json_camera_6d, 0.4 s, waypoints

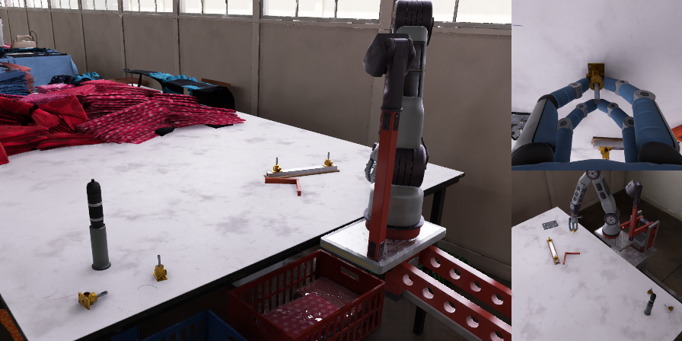R 450 38 1752, -14 87 48, -85 15 -51, 16, tips 18 -16 146, 18 16 146, -18 6 145, -18 -5 145. Base. Camera 635, 2 -94 -33
{"arm": {"position": [0.450, 0.038, 1.752], "rotation": [0.515, 0.478, -0.712, -0.846, 0.151, -0.511], "gripper": 0.016, "thumb": [0.018, -0.016, 0.146], "index": [0.018, 0.016, 0.146], "middle": [-0.018, 0.006, 0.145], "ring": [-0.018, -0.005, 0.145]}, "base": [0.000, 0.000, 0.000]}

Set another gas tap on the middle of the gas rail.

{"arm": {"position": [0.451, 0.015, 1.744], "rotation": [0.515, 0.477, -0.713, -0.847, 0.152, -0.510], "gripper": 0.002, "thumb": [0.018, -0.008, 0.143], "index": [0.018, 0.004, 0.142], "middle": [-0.018, -0.004, 0.141], "ring": [-0.018, 0.006, 0.140]}, "base": [0.000, 0.000, 0.000]}
